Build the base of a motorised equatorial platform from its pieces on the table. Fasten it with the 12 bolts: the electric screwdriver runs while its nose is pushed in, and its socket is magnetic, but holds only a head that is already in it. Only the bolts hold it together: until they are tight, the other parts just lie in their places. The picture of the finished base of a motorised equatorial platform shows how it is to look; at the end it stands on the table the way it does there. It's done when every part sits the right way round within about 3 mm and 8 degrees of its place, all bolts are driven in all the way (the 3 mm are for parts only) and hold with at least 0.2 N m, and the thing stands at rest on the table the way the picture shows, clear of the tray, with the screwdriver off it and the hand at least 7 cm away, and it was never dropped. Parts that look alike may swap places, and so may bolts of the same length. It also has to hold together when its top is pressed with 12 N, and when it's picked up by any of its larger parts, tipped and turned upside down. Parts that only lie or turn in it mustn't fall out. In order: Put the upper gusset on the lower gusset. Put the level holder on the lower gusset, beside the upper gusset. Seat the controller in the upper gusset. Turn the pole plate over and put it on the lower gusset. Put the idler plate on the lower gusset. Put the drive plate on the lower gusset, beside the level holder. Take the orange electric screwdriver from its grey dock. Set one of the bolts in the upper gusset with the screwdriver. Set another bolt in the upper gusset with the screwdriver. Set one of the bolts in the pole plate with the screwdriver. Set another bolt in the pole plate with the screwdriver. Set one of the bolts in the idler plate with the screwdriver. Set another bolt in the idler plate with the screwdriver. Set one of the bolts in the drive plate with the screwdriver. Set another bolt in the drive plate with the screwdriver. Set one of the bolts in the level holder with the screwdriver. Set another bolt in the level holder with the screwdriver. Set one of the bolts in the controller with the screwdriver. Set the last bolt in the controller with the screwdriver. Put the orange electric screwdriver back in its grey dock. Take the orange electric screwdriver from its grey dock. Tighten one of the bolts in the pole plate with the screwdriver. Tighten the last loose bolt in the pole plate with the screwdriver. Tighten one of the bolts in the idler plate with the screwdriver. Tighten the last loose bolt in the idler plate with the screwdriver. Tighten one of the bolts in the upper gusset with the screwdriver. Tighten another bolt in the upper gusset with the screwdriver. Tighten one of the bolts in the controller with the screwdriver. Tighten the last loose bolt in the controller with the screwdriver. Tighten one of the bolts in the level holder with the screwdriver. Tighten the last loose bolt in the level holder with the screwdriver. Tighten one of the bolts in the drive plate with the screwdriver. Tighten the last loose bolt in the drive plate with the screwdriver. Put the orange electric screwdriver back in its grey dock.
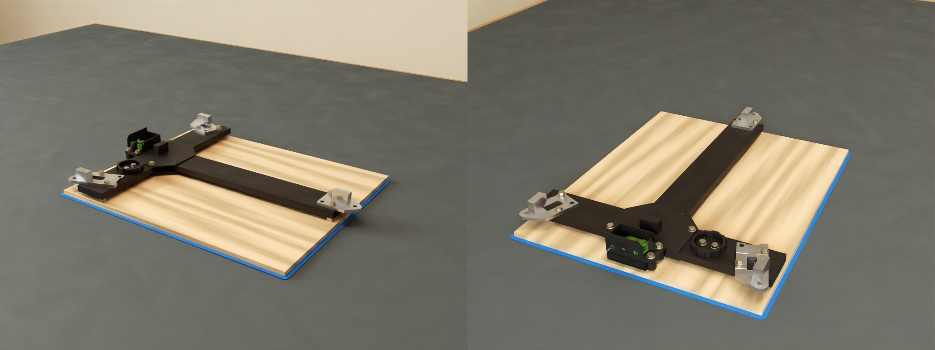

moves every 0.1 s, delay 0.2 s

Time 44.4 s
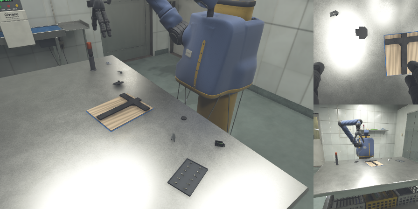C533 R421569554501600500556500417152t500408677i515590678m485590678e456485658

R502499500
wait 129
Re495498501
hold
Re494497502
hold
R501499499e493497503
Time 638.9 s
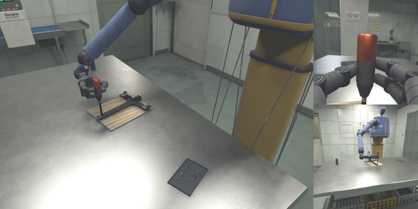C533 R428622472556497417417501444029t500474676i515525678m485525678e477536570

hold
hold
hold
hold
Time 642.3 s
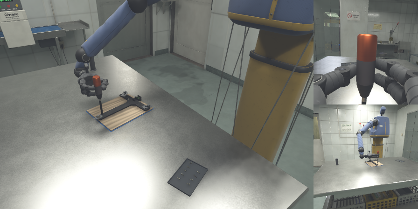C533 R429618471555497417417501445029t500474676i515525678m485525678e476533572

hold
hold
Rm500483494
hold
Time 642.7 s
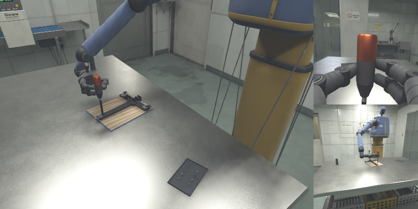C533 R429618471555497417417501444029t500474676i515525678m485525678e476533573

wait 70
Ri500484494
hold
hold
hold
hold
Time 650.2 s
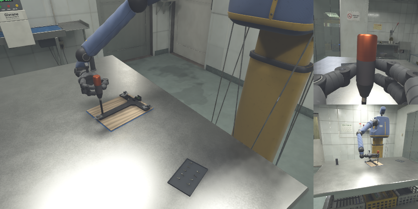C533 R429618471555497417417501444029t500473676i515525678m485525678e476533573

hold
hold
hold
Ri500484495
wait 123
Ri500485495
hold
hold
hold
hold
hold
hold
hold
hold
hold
hold
hold
hold
hold
hold
hold
hold
hold
hold
hold
hold
hold
hold
hold
hold
hold
hold
hold
hold
hold
hold
hold
hold
hold
hold
hold
hold
hold
hold
hold
hold
hold
hold
hold
hold
hold
hold
hold
hold
hold
hold
hold
hold
hold
hold
hold
hold
hold
hold
hold
hold
hold
hold
hold
hold
hold
hold
hold
hold
hold
hold
hold
hold
hold
hold
hold
hold
hold
hold
hold
hold
hold
hold
hold
hold
hold
hold
hold
hold
hold
hold
hold
hold
hold
hold
hold
hold
hold
hold
hold
hold
hold
hold
hold
hold
hold
hold
hold
hold
hold
hold
hold
hold
hold
hold
hold
hold
hold
hold
R502497500
R502495500
R503492499500500502500
R506490497500500506500
R509489495499499510500
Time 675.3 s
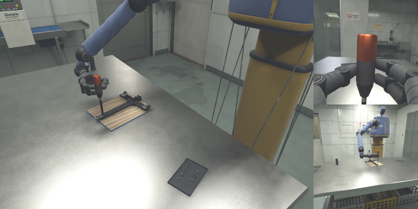C533 R429617471555497417417501444029t500473676i515525678m485525678e476532573

R513491492498499516500
R517493487498498521500
R520497485499497526500
R522500484499496529500
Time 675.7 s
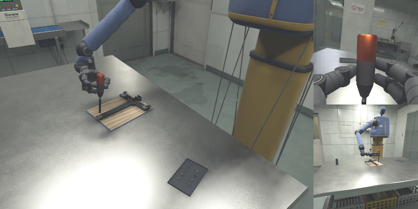C533 R433614468556506418419484444029t500473676i515525678m485525678e475528581

R523501483498495530500
R523501482498493530500
R523502482499492529500
R523503483500490529500
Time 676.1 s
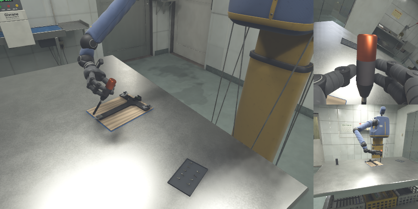C533 R442616460555528421437451440029t500473676i515525678m485525678e474518589

R523503483501489529500e488473492
R522501482501488528500
R523501482501486527500
R523503483501484526500
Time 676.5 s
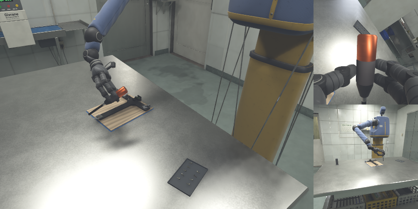C533 R453619452548553430479429433029t500473676i515525678m485525678e469504588

R522503483502483525500
R521502481503482525500t500521492e487480472
R521501482503481524500
R523501482504480522500
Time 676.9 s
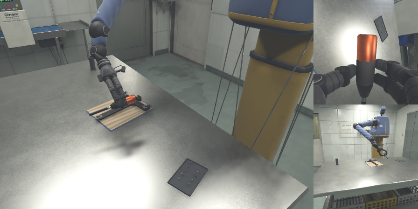C533 R461622445541569441519430431029t500473676i515525678m485525678e465498582

R523502483505479521500e489481459
R523502482505478521500
R522502481506478520500
R522503481507477519500
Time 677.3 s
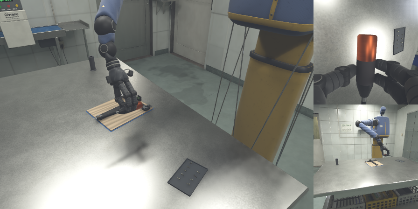C533 R471624437530586458565450443029t500473676i515525678m485525678e459487563

R522502481508476517500e495482438
R523502482509476516500
R523501482509475515500
R523501482510475514500e506497438
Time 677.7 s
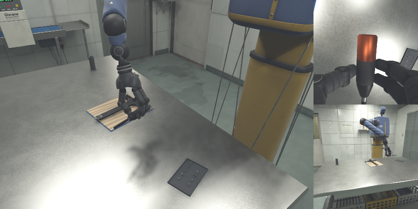C533 R479627429517596476591476468029t500473676i515525678m485525678e457480538

R522501481511475513500
R523503482512474511500e515499429
R522503480513474510500e518511434
R523505480514475509500e522518436
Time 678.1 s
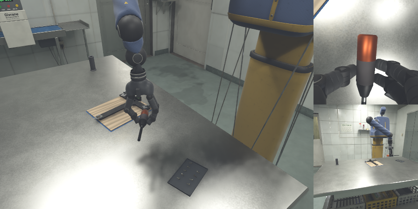C533 R488629422504600495600496504029t500473676i515525678m485525678e461477510

R524505481515475507500
R524502481515475506500
R525504481516475505500
R525504481516476504500
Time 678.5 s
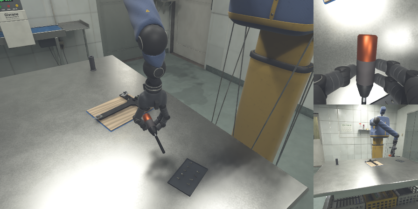C533 R496631415491598515591502542029t500473676i515525678m485525678e472481481

R524505481516477502500
R523506482517478502500
R521509484515482501500
R518511486511486501500
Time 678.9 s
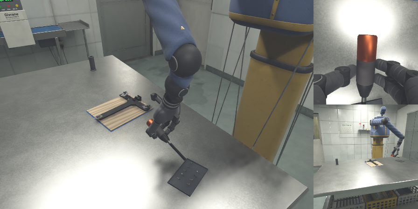C533 R505634407478592533570491571029t500473676i515525678m485525678e491483453

R511511492507491501500
R507511496504495500500
R503508498
R502504500
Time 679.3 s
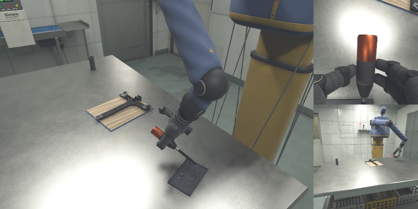C533 R510639403472587540558482579029t500473676i515525678m485525678e503490441

R502501500
hold
R501498500
hold
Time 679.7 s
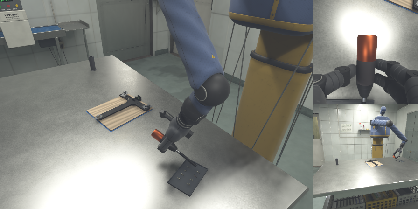C533 R510641403472587540558482580029t500473676i515525678m485525678e504491440

hold
hold
Ri500485496
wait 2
Ri500485495
hold
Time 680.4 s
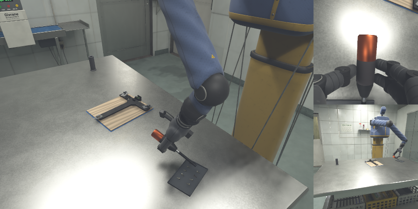C533 R510641403472587540558482580029t500473676i515525678m485525678e504491441

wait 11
Rm500484494
hold
hold
hold
hold
hold
hold
hold
hold
hold
hold
R501500498501499500500
R500503496
R501506495501499501500
R501506495500499501500e510507493
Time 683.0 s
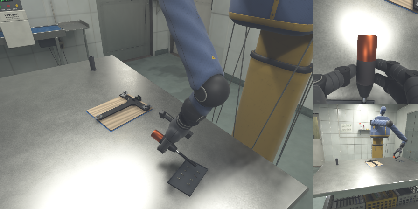C533 R510642402472587541557481580029t500473676i515525678m485525678e505492440

R502505496
R501502498
R502500500
R503499499
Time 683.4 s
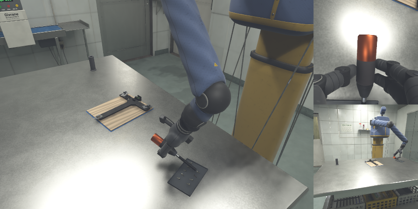C533 R510645400471587541557481580029t500473676i515525678m485525678e508494438

R504498499
R504498498
R504498498
R505498498
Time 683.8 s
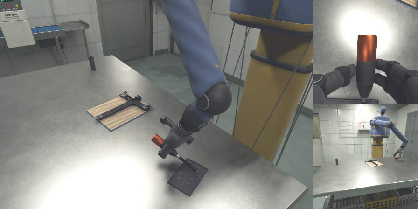C533 R510645400471587541557481580029t500473676i515525678m485525678e509494438

R505498499
R504498499
R504499498
R505500497
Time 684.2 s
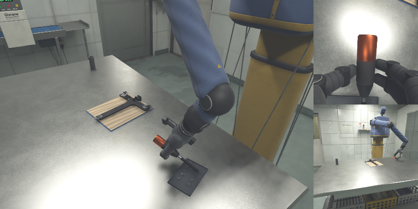C533 R512645399471587540557481580029t500473676i515525678m485525678e510495437

R505500497
R504499497500499500500
R501498493500495500500
R498497488500490500500
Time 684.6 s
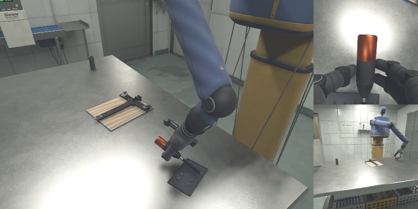C533 R513646398471587540556481581029t500473676i515525678m485525678e511496436

R496498481500484500500
R496498475500478500500e509503494
R498498471499474500500e503510500
R500499471499474500500e500513503
